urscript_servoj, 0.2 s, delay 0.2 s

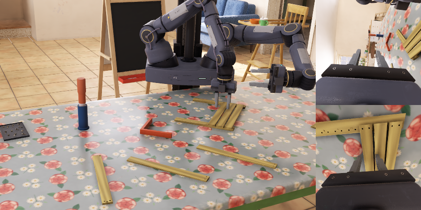R joints -65 75 -32 87 29 41 46, 389 140 789, 0 1 -100, 35 94 1, 42. L joints 45 67 42 59 27 89 -24, 566 225 980, 0 -100 1, 0 -1 -100, 46. Torso joints 509. Base. Camera 2128 -153 1446, -93 0 -36, -1 100 2
servoj([-1.1271, 1.3009, -0.5610, 1.5194, 0.5000, 0.7216, 0.8030]) # right
rq_move(157) # right
servoj([0.7935, 1.1779, 0.7334, 1.0226, 0.4762, 1.5532, -0.4125]) # left
rq_move(149) # left
set_torso([0.509])
set_base([0.000, 0.000, 0.0000])

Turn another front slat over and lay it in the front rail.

servoj([-1.1316, 1.2902, -0.5651, 1.5236, 0.4967, 0.7290, 0.8046]) # right
rq_move(169) # right
servoj([0.7991, 1.1759, 0.7326, 1.0176, 0.4734, 1.5582, -0.4174]) # left
